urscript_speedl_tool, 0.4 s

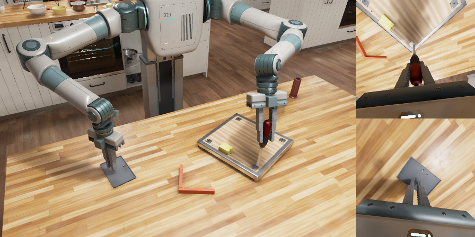R -263 777 768, 1 100 1, 88 0 -47, 11. L 310 631 754, 5 93 -36, 99 1 17, 32. Camera 820, 0 58 81, 100 0 0

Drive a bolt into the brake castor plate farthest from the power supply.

speedl(in_tool([-0.003, -0.003, 0.024, 0.01, -0.01, -0.01]), a=5) # right
rq_move(233) # right
speedl(in_tool([0.000, 0.000, 0.000, 0.00, 0.00, 0.00]), a=5) # left
rq_move(211) # left
